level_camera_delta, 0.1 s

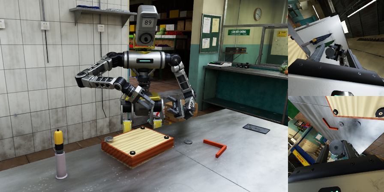R 43 368 1232, 83 56 -8, -38 67 64, 47. L 153 368 1268, -65 -49 -58, -7 -73 68, 69. Base. Camera 587, 0 25 97, 100 -2 0

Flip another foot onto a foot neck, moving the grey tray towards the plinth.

R500500500500500500490 L545508513512510485503 B500500500
